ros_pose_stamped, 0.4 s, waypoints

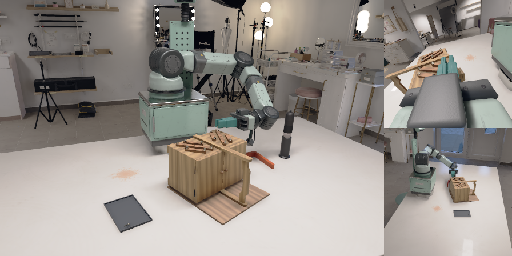R 281 87 195, 10 -99 4, -99 -11 -7, 6. Camera 1160 -374 549, -87 35 -35, 37 93 2
pose: {position: {x: 0.2808, y: 0.0870, z: 0.1951}, orientation: {x: 0.499, y: -0.480, z: 0.552, w: 0.466}}
gripper: {position: 0.0062}

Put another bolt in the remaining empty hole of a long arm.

pose: {position: {x: 0.2808, y: 0.0870, z: 0.1931}, orientation: {x: 0.500, y: -0.480, z: 0.550, w: 0.465}}
gripper: {position: 0.0001}
